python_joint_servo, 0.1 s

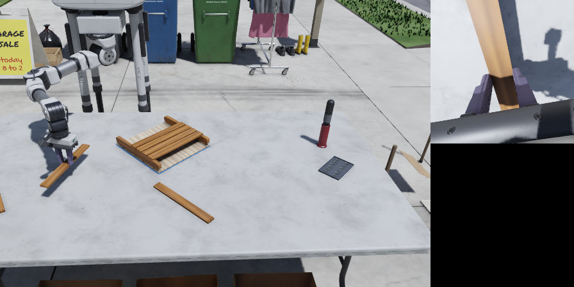R joints 47 84 -85 81 -97 93 51, 831 -71 840, 2 0 -100, -31 -95 0, 32. Torso joints 594. Base. Camera 2086 416 1727, -84 7 -54, 7 100 2
arm.servo_j([0.828, 1.473, -1.486, 1.420, -1.690, 1.626, 0.894])
arm.gripper.move(0.032)
torso.move(0.594)
base.move(0.000, 0.000, 0.000)

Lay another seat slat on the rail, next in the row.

arm.servo_j([0.842, 1.480, -1.468, 1.571, -1.664, 1.659, 1.090])
arm.gripper.move(0.020)
base.move(0.000, 0.000, -0.001)
